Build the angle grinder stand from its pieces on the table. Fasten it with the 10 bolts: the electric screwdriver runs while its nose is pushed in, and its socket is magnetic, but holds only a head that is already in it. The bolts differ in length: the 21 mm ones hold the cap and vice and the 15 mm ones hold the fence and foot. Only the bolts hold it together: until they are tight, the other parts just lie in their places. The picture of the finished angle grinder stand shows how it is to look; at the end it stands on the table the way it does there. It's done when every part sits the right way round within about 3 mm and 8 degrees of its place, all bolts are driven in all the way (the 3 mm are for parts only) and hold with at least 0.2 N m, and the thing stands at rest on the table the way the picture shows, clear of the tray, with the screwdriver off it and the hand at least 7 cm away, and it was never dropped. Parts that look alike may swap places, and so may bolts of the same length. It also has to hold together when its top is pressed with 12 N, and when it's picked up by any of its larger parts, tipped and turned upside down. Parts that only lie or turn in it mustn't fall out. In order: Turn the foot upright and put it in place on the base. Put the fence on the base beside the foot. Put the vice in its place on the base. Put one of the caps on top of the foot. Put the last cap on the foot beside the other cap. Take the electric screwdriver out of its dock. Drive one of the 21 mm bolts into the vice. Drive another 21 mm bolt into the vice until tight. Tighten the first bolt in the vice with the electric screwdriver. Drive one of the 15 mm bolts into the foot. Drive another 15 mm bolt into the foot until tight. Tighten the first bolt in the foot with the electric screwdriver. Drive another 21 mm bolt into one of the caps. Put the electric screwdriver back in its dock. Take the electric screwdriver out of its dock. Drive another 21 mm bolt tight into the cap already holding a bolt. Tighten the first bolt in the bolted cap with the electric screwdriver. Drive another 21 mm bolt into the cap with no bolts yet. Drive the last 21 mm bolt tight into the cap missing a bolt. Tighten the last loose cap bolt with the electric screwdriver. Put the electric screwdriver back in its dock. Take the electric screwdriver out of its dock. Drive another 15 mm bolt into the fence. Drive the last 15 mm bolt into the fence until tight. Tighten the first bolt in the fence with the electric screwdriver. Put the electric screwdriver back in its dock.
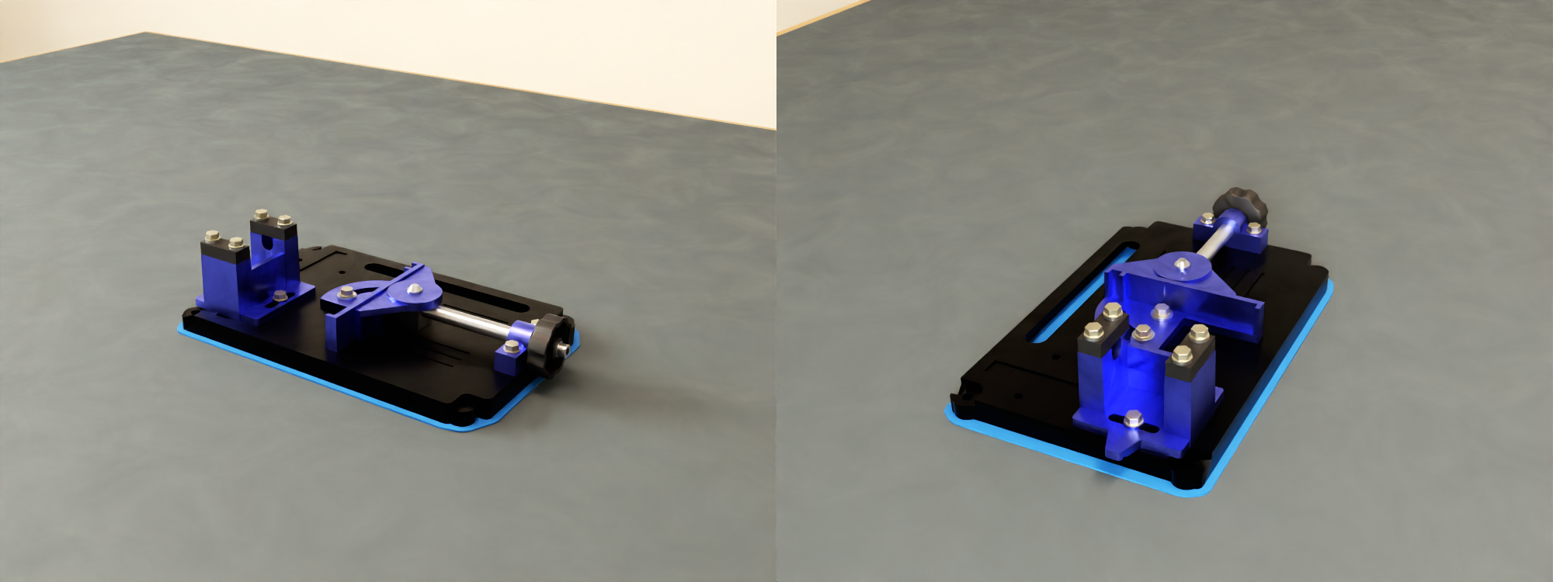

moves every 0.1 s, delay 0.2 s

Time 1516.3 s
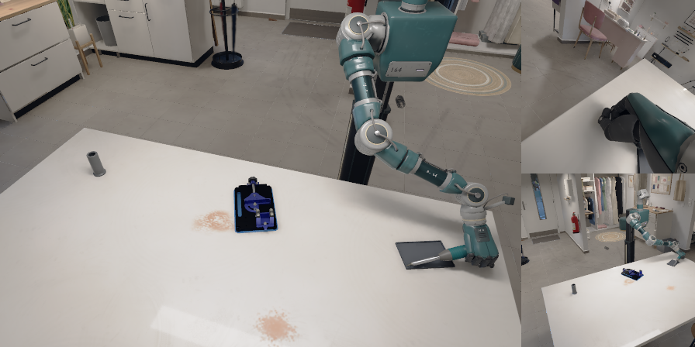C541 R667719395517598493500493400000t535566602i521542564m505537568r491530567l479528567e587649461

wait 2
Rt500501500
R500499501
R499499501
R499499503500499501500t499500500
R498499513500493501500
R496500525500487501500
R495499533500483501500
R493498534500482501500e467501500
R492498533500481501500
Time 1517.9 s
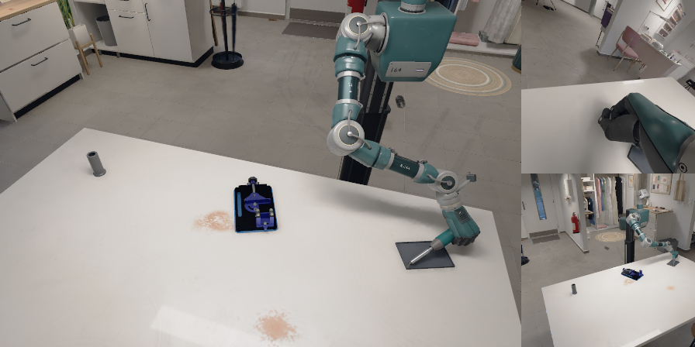C541 R661719419518598501545493411000t534565602i521542564m505537568r491530567l479528567e563650462

R482499526501481501500
R482499523501482501500
R487498515500488501500
R494498508500494501500
R499499503
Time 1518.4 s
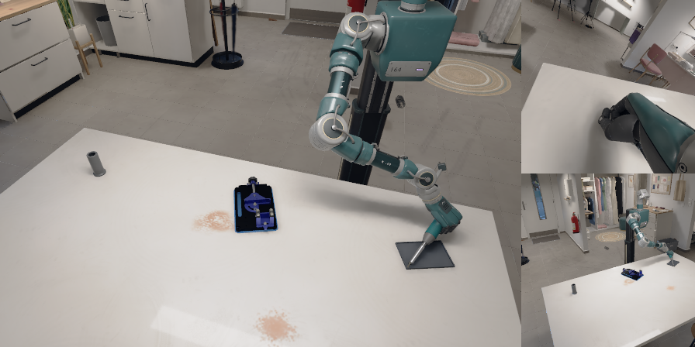C541 R652719431517598507568493427000t535565602i521542564m505537568r491530567l479528567e551643460

hold
Ri500501498
hold
hold
hold
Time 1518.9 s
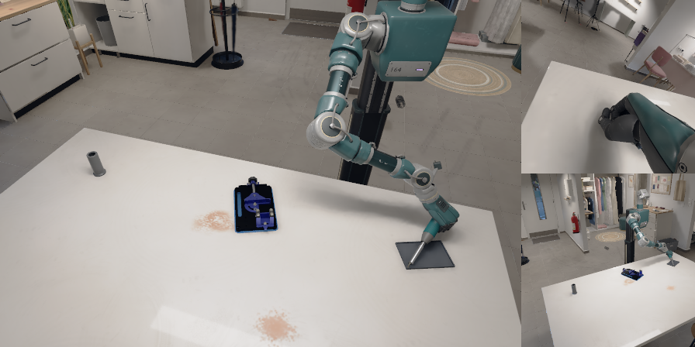C541 R652719431516598508570494429000t535565602i521542564m505537568r491530567l479528567e551642460

R501498501499500500500r498513483
Rt500501500
hold
R500499501499500501500
hold
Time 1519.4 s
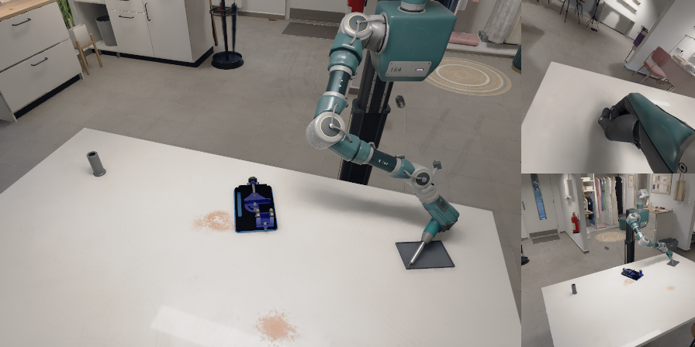C541 R651719431517598507570493429000t535565602i521542564m505537568r491530567l479528567e550642460

hold
R501499501
hold
Rt499501499
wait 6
R500498501
hold
R499498500
R499499499
hold
R500499499
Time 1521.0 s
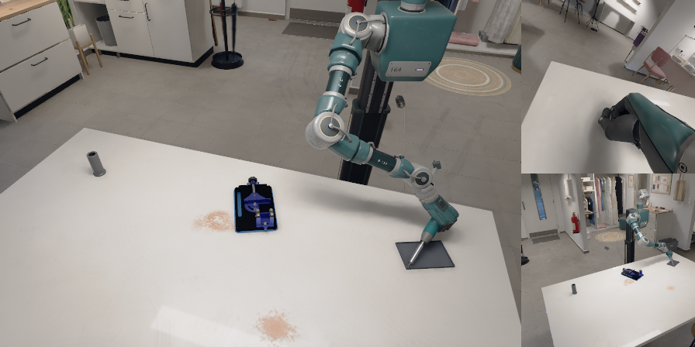C541 R651719431517598507570493429000t534566602i521542564m505537568r491530567l479528567e550642460

R501498501
hold
hold
R501499501
hold
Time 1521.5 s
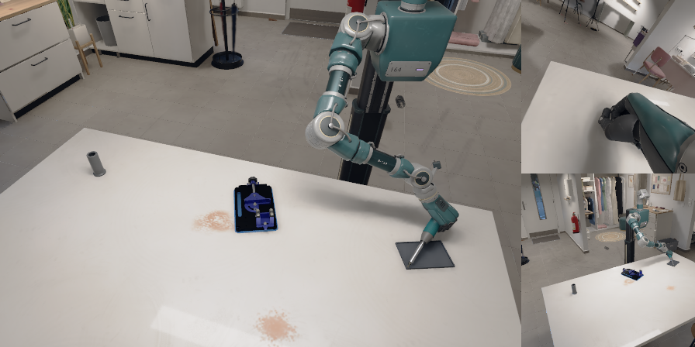C541 R651719431517598507570493429000t534566602i521542563m505537568r491530567l479528567e550642460

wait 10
Rt499500500i499501499
hold
hold
hold
Rt501500500
hold
hold
hold
hold
Rt499501500
hold
Rt499501499
hold
Ri499500498
hold
Rl498510480
hold
hold
Rr499513483
Rl499511480
hold
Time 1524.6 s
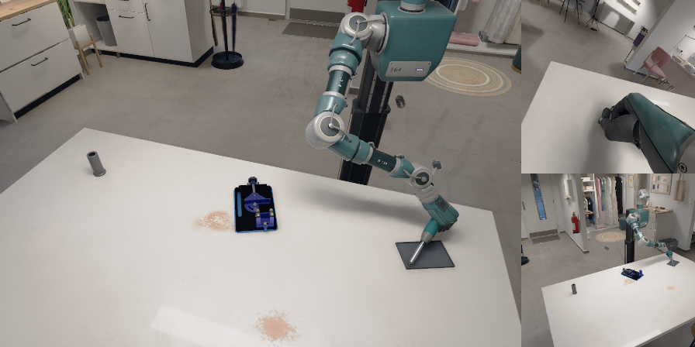C541 R651719431517598507570493429000t534565602i521542564m505537568r492530567l479528567e550642460

hold
Rr498513483
Ri500501498
hold
hold
Rt500501500
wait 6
Rt500501499i499501499
Rl499511480
hold
hold
hold
R501499500
R501500499
R500501500501499503500
R497502503506496508500t499501499r497513483
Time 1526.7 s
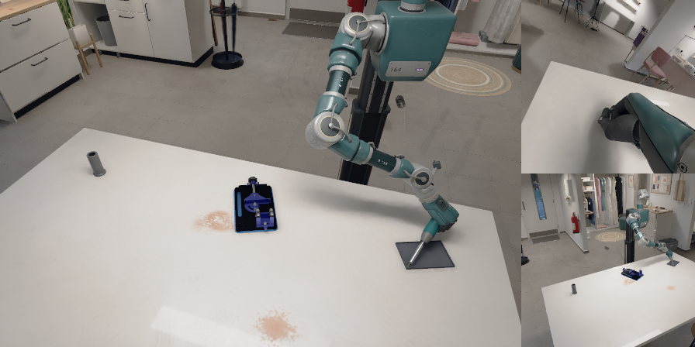C541 R651719431517598507570493429000t535565602i521542564m505537568r491530567l480528567e550642460

R494501506510494513500
R493499506512493515500
R492499507513492515500
R492498506513492515500i499500498r498513483
R492497506513492515500m500505488
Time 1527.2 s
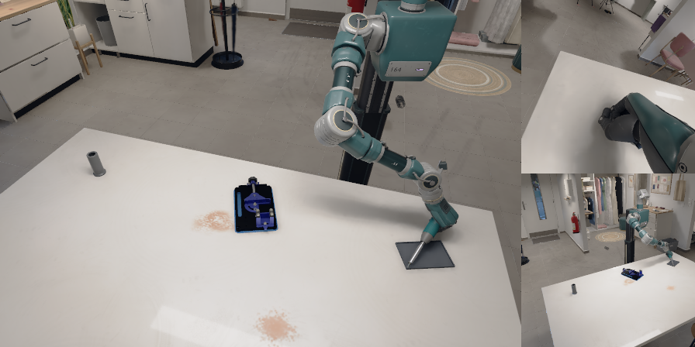C541 R648720434497597524575518436000t534566601i521542564m505537568r491530567l480528567e558631451

R492496505513492515500
R492496505514492515500
R491496505514492515500
R491495504514492515500
R491494503513492515500
